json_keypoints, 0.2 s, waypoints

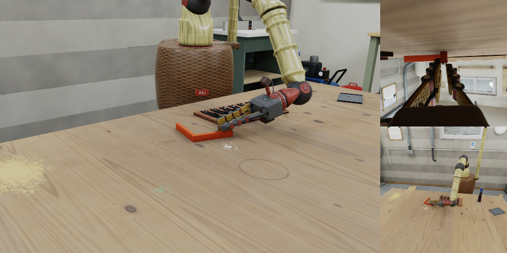R 743 -41 37, 24 -93 -28, 97 25 0, 10. Base. Camera 1772 -334 389, -93 17 -32, 17 98 2
{"arm": {"points": [714.4, 70.3, 70.9, 728.5, -45.1, 37.4, 758.0, -37.4, 37.3]}, "base": [0.0, 0.0, 0.000]}

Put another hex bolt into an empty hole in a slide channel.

{"arm": {"points": [713.7, 66.2, 69.8, 728.5, -49.1, 36.4, 758.0, -41.2, 36.2]}}
